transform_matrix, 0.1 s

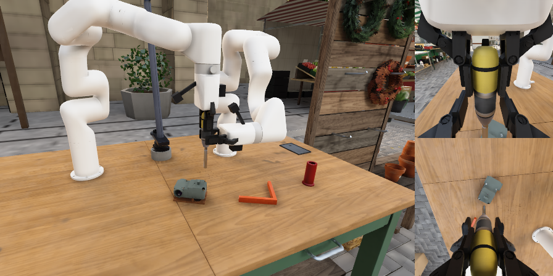R 414 57 286, 0 0 -100, -100 9 0, 31. L 416 66 238, -9 -100 1, -100 9 0, 54. Camera 1054 -230 480, -86 39 -33, 41 91 3
right matrix: -0.089 -0.996 -0.002 0.414 -0.996 0.089 0.005 0.057 -0.004 0.002 -1.000 0.286; gripper: 0.031
left matrix: 0.002 -0.996 -0.093 0.416 0.005 0.093 -0.996 0.066 1.000 0.002 0.005 0.238; gripper: 0.054

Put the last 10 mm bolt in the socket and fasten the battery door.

right matrix: -0.088 -0.996 -0.001 0.413 -0.996 0.088 0.005 0.057 -0.005 0.002 -1.000 0.287; gripper: 0.000
left matrix: 0.003 -0.996 -0.091 0.417 0.005 0.091 -0.996 0.083 1.000 0.002 0.006 0.238
